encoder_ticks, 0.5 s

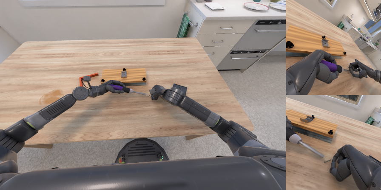R joints 29 37 -49 120 17 -68 71, 444 -87 -3, 5 38 -93, 100 -9 2, 0, tips 17 40 106, 19 51 108, 6 44 71, -10 40 63, -21 40 57. L joints 37 54 -54 104 105 -25 34, 460 97 68, -17 -92 -34, -98 11 19, 23, tips 15 -28 124, 23 -66 125, 6 -66 124, -10 -43 56, -22 -42 51. Torso joints 240. Base. Head -3 53. Camera 109 -4 553, 53 -4 -85, -6 -100 1
2375,2468,1495,3410,2244,1269,2861,0,17,40,106,19,51,108,6,44,71,-10,40,63,-21,40,57,2467,2663,1437,3231,3239,1768,2431,23,15,-28,124,23,-66,125,6,-66,124,-10,-43,56,-22,-42,51,240,0,0,2048,2010,2649

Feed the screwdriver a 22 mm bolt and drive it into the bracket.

2375,2468,1495,3410,2244,1269,2861,0,18,39,106,19,50,108,6,44,71,-10,40,63,-21,40,57,2426,2695,1514,3207,3342,1707,2331,8,17,-48,117,22,-55,122,6,-57,120,-10,-43,56,-21,-42,52,240,0,0,2048,2009,2649
